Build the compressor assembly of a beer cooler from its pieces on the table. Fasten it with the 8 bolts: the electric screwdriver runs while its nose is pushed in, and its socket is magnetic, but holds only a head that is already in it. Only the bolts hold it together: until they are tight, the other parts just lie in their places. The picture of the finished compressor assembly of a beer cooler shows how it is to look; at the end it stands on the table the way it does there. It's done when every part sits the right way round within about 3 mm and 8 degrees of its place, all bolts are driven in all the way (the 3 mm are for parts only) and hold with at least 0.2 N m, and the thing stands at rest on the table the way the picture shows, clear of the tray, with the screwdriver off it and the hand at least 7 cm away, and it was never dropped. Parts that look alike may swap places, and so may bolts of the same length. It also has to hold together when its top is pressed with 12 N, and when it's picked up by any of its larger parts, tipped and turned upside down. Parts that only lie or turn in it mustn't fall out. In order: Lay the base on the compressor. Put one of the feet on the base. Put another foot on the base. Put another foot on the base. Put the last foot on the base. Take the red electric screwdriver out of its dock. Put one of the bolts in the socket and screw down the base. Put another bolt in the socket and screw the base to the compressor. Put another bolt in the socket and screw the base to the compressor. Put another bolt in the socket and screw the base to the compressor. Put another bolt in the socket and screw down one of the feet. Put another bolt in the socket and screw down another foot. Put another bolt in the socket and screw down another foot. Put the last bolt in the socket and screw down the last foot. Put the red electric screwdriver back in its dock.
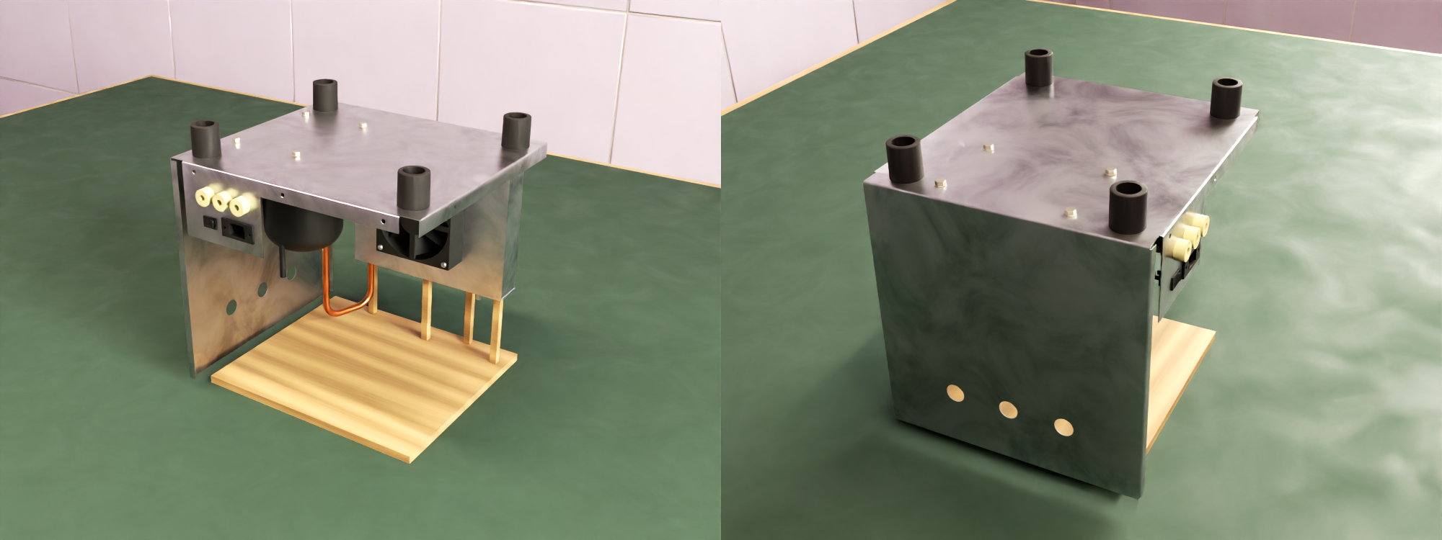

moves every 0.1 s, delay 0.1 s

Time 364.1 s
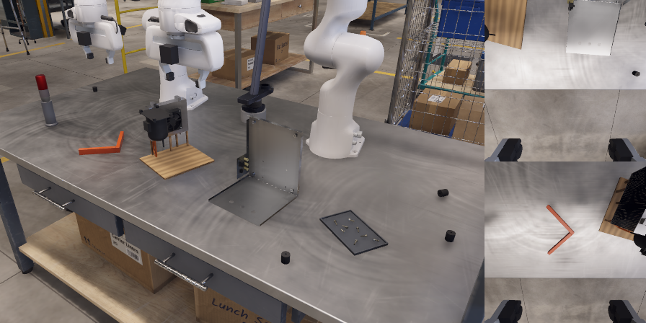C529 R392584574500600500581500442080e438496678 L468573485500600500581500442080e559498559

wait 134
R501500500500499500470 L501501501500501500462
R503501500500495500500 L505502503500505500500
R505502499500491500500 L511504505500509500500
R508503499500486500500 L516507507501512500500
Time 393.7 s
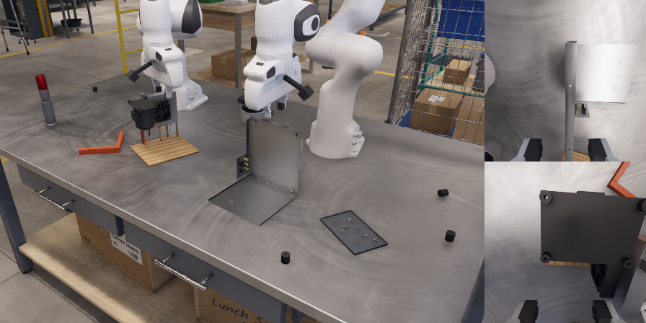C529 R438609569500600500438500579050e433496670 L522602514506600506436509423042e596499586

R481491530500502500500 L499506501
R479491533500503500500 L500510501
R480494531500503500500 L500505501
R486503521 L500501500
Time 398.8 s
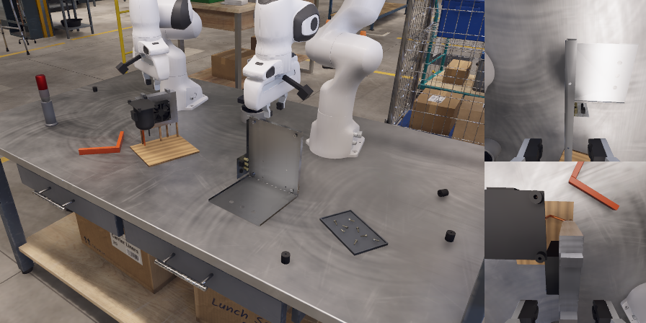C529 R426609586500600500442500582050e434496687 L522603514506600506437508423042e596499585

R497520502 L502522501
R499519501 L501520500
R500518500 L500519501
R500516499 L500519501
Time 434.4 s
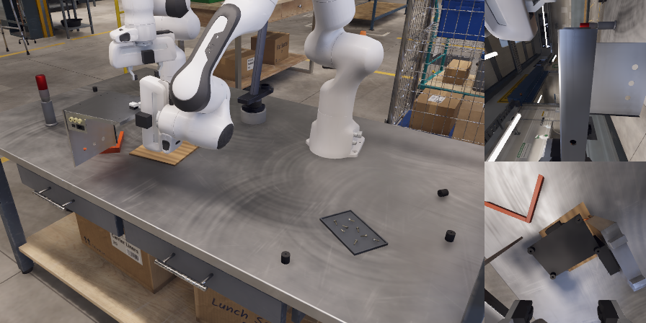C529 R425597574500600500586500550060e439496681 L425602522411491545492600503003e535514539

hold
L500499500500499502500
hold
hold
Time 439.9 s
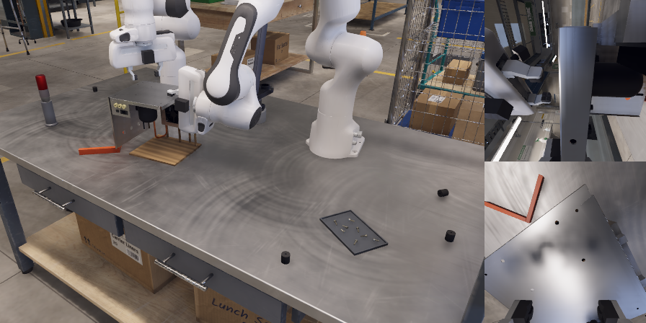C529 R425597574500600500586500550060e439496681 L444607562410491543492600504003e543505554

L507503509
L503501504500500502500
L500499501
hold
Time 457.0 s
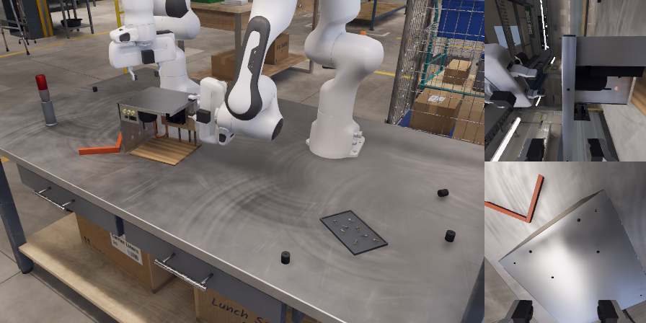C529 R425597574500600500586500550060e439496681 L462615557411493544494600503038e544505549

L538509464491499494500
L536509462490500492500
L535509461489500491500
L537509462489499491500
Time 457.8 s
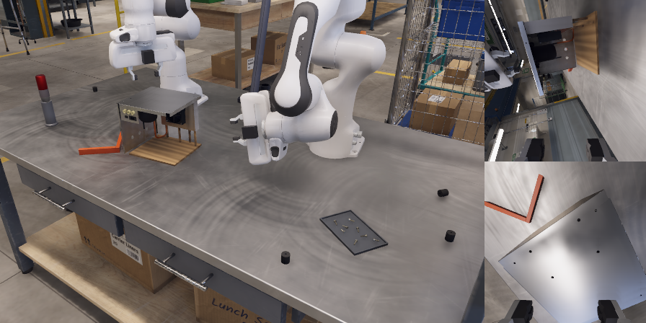C529 R425598574500600500586500550060e439496681 L496623527411525539515595473038e561500550

L550506483489501491500
L550507483489501491500
L550508484489501491500
L550509485489502490500
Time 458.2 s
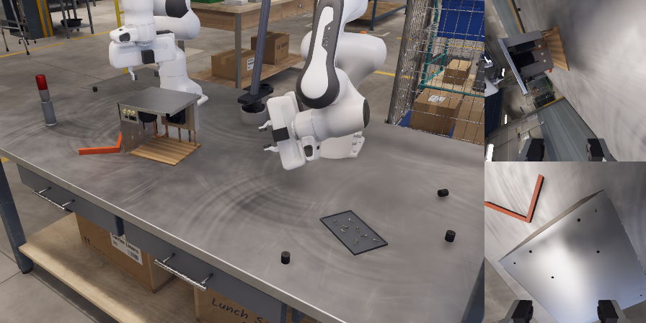C529 R425598574500600500586500550060e439496681 L517626520416542534526587458038e570497555

L550509485490502490500
L550509484490502490500
L551510484490502490500
L550510485490503490500
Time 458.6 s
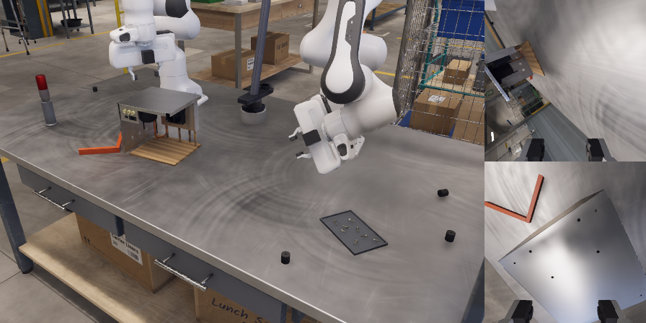C529 R425597574500600500586500550060e439496681 L539629513423558528536575444038e576496559

L550509485490503490500
L550508485490503489500
L551507484491503489500
L552508483491504489500
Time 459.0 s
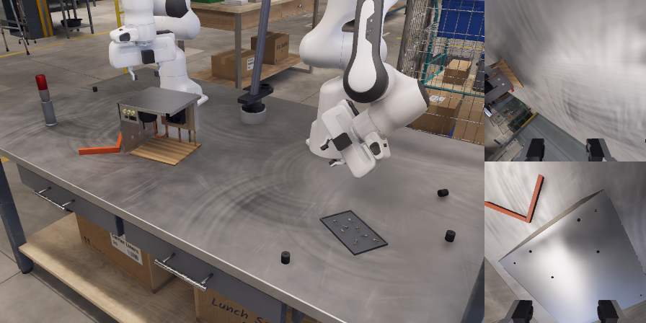C529 R425597574500600500586500550060e439496681 L560633507433571521543560433038e580496560

L553508484491504489500
L553507487491503489500
L553506490491503489500
L553507492491504489500
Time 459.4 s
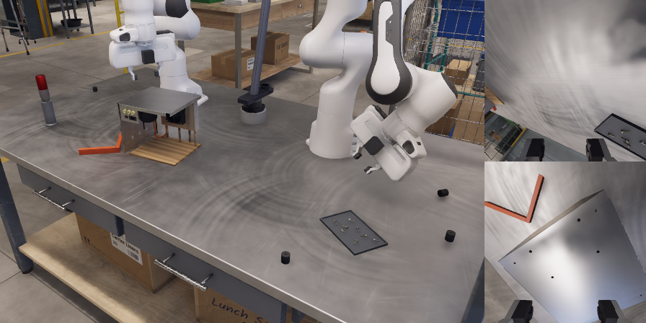C529 R425597574500600500586500550060e439496681 L582636501445583514547544423038e582497558

L553508494491504488500
L554508497492504488500
L554507500492504488500
L554507502492504488500
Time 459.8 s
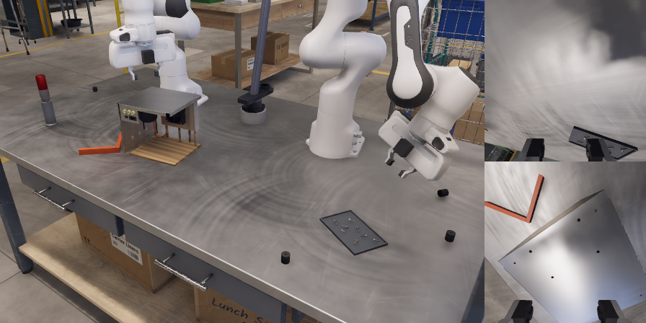C529 R425597574500600500586500550060e439496681 L605639499460591506547526416038e585498555

L554506504493505488500
L554506506493505488500
L553506506493504488500
L549508505494504488500
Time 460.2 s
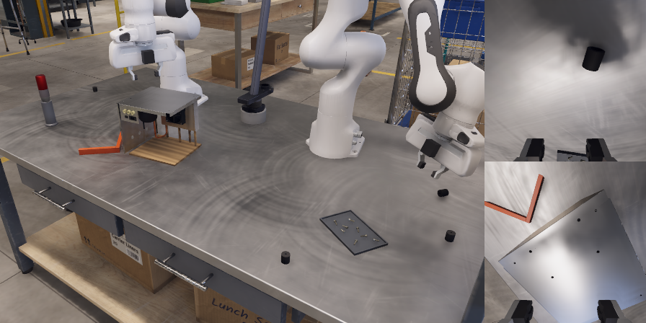C529 R425597574500600500586500550060e439496681 L628641501475597497544509410038e588499550

L537512504496503491500
L519516502
L506515500
hold
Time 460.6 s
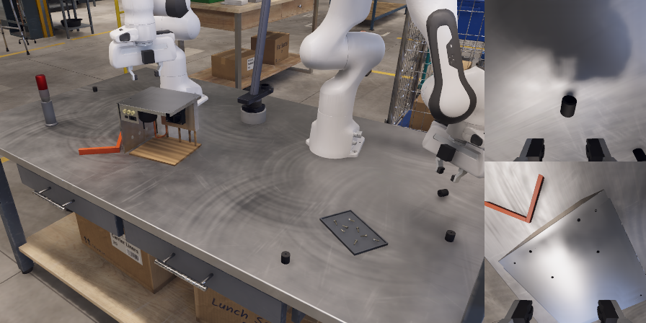C529 R425597574500600500586500550060e439496681 L640646502484598493541501409038e590503541

L500501500500500499500
hold
hold
hold
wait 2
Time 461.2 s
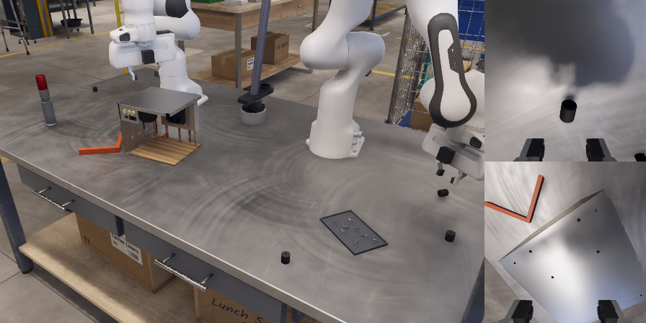C529 R425597574500600500586500550060e439496681 L640647502485599493541500409038e590504539

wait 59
L500502499500501500500
L501507498500504500500
L501512498500506500500
L501516498500507500500
L500517499500507500500
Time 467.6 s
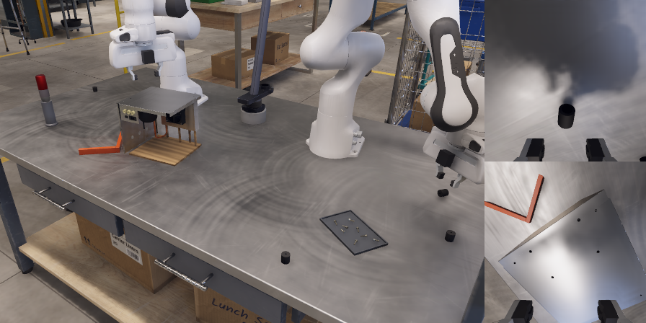C529 R425597574500600500586500550060e439496681 L641650501484599494536500407038e591506535

L500517500
L500514500
L500510500
L500506500
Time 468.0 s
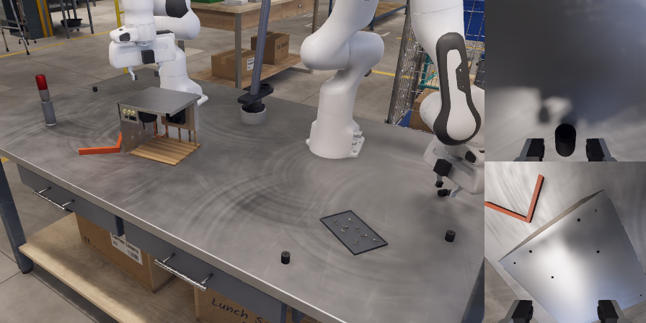C529 R425597574500600500586500550060e439496681 L641657501484599495530501405038e594511529

hold
L500501500
L501500500
L501500500500501500462
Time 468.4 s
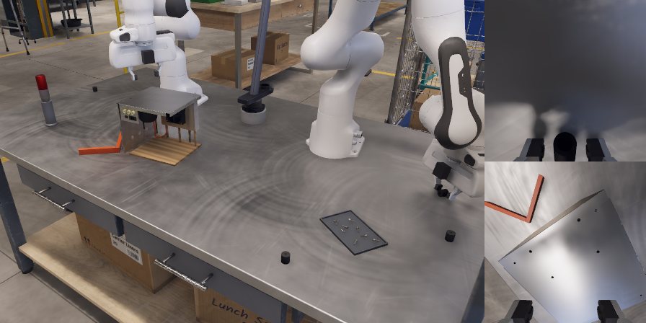C529 R425597574500600500586500550060e439496681 L641659501484599495530500405038e594512527

L500500500
hold
hold
hold
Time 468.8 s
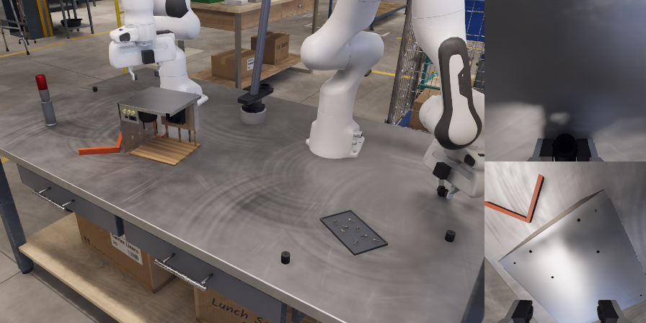C529 R425597574500600500586500550060e439496681 L641659501484599495529500404019e594512527

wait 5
L500498500
L500490500
L500482499
L500480499
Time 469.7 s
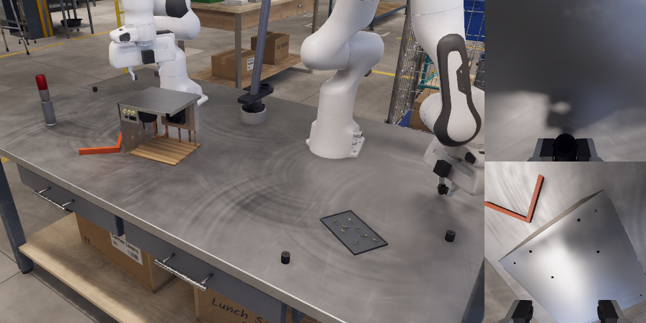C529 R425597574500600500586500550060e439496681 L641656501484599495529500404019e594511529

L500484500
L500492501
hold
hold
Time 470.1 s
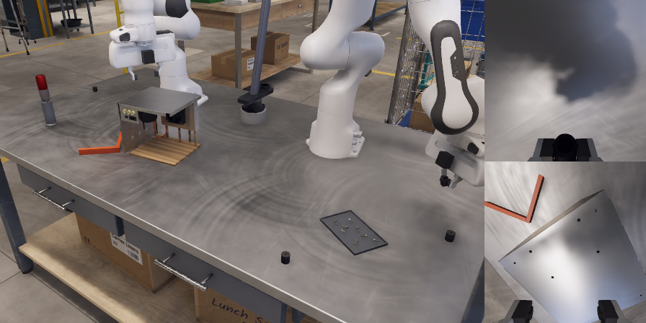C529 R425597574500600500586500550060e439496681 L641651501484599495529500404019e591506535

hold
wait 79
R499500501500501500478 L499500500500499500500
R491496504500503500500 L492498498501497501500
R481491508500505500500 L483496496503494503500
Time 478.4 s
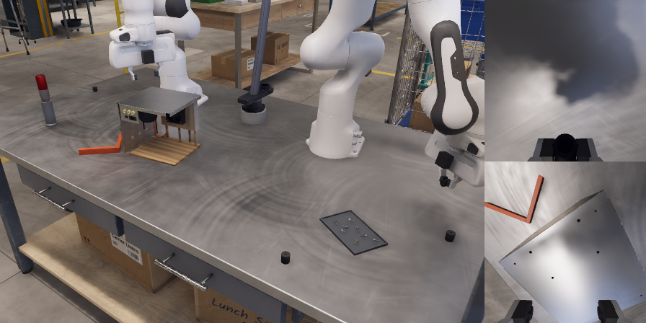C529 R425597574500600500587500549053e439496681 L640651501484599495531501405019e591506535

R470485513500508500500 L471495494505490505500
R462482518500510500500 L462494494506488507500
R456480520500511500500 L457492492507487507500
R455482522501512500500 L457491492508486507500
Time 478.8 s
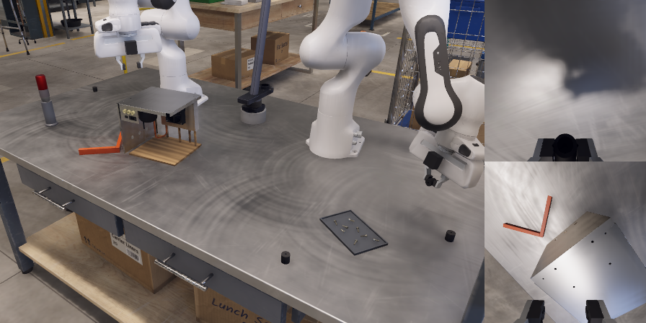C529 R411591580500600499592500538038e441496687 L627648498477597500545511411019e588504538

R456486526501512500500 L457491491508487507500
R459490531500512501500 L458491492508487508500
R462492536500513501500e516506516 L458491493509486508500
R464493540501513501500 L457490494509486507500
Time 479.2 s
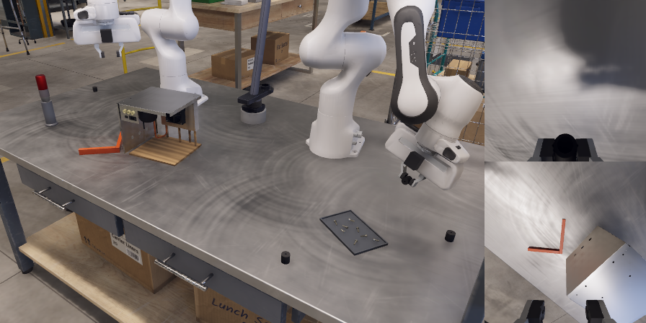C529 R393585593500600499598500521038e444498694 L608645495466594506561527425019e584501544

R468496543501512500500 L457490496509487507500
R470499544501512500500 L458491498510487506500
R471501544501512501500 L457492501511487506500
R471502545501512501500 L456491503511488506500
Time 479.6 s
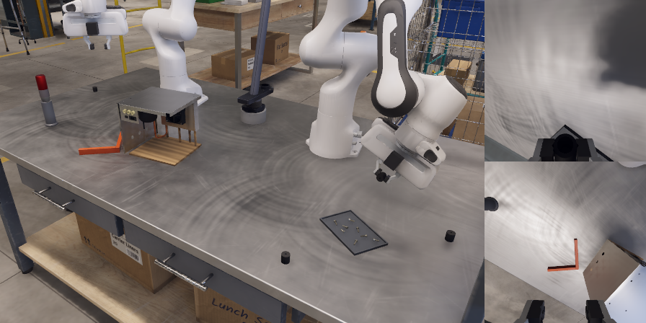C529 R380584611500600499600500502038e451502701 L590641494456589512572542445019e581499548

R471501545501512500500 L456490506511488506500
R472500545501512500500 L455490507511488506500
R472500546501512501500 L456490508512488506500
R472499547501512501500 L456490509512488505500
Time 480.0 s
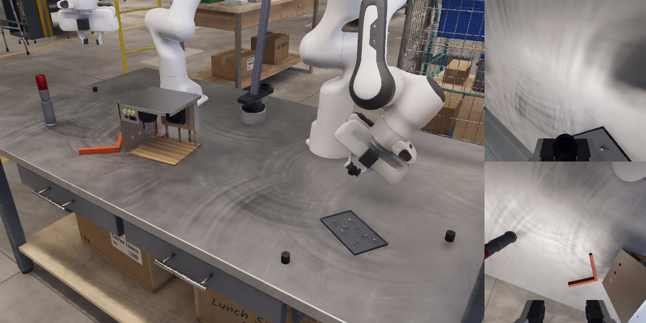C529 R368584631500600499599500485038e458505704 L570637497447583517576556467019e579498553

R470499547501512501500 L457489509513488505500
R469501546501512500500 L458489508513489505500
R469502545501512500500 L458489508513490505500
R469502545501512501500 L457489508513490504500
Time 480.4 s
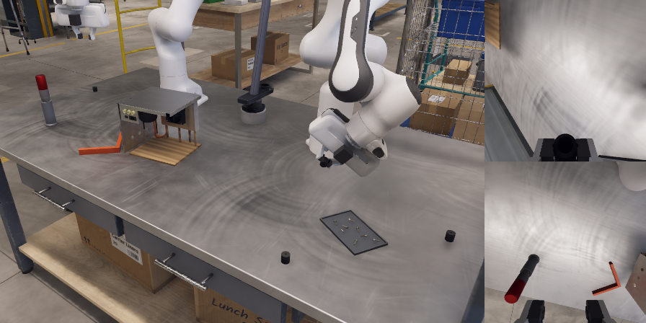C529 R355584651500600499595499467038e461505702 L552632501438575523576564493019e577497557

R470504546501512501500 L457489507514490504500
R472508546501513500500e487491484 L458489507515490504500
R475514545501513500500 L458489507515490504500
R478520544501513501500 L457489508514490504500
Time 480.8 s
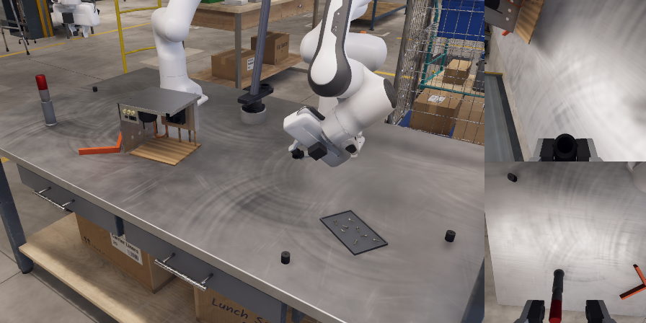C529 R344586670500600499587499450038e457502697 L533628505431567528572566520019e575496559

R482528543501513501500 L457489508514491504500
R486534541501513501500 L459489508515492503500
R491539537501513500500 L459490508516492503500
R495542535501512500500 L458490508516492503500
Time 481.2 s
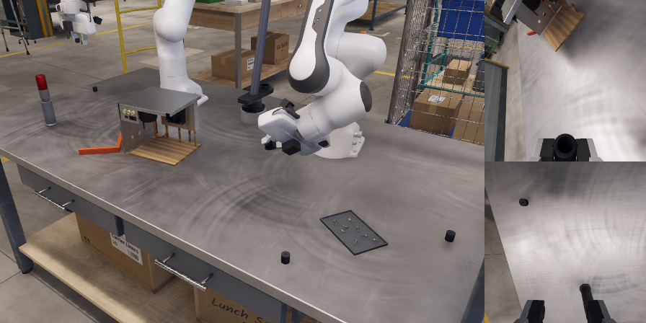C529 R337599688500600500576500435038e447498692 L515623509425557533566562544019e571496559

R495543533501512501500 L458488509516492503500
R494543532500512501500 L459487509516493503500
R494543532500512501500 L459489510516494503500
R495544532501512501500 L460490512516494502500
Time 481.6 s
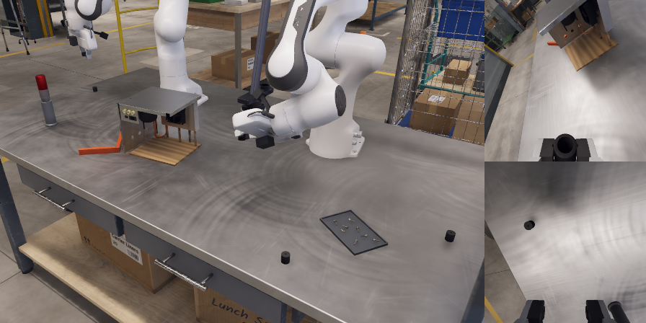C529 R335617702500600499563499422038e431496689 L496618513419546537558550565019e567497557

R495543531501512501500 L462489515516494502500
R494542531501511500500 L464489518517494502500
R494541531501511500500 L466489521517495502500
R494540528501510501500 L467489524517496502500
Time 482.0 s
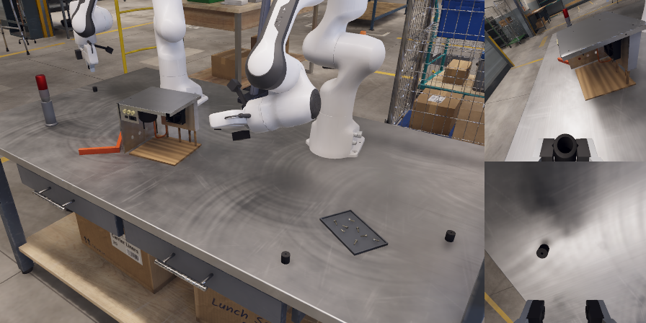C529 R333634715500600499548499412038e407498684 L480613521415534540551532580019e563498557

R496534518501506501500 L468489527517496501500
R498527507 L468489529517496501500
R499515501 L469490528516497501500
R500506500 L472491526514498501500
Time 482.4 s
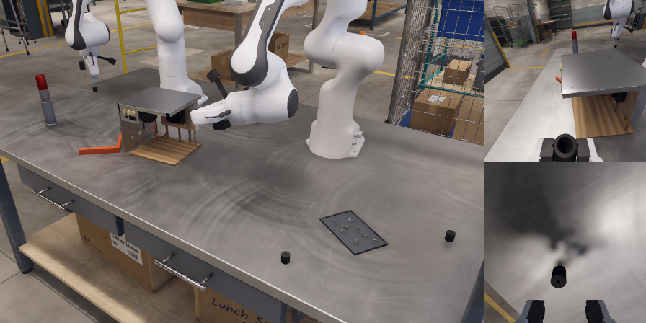C529 R331647722500600500542500409038e389506682 L466608533413523543546510588019e559498558

L477495520509499501500
L481500513
L489502506
hold
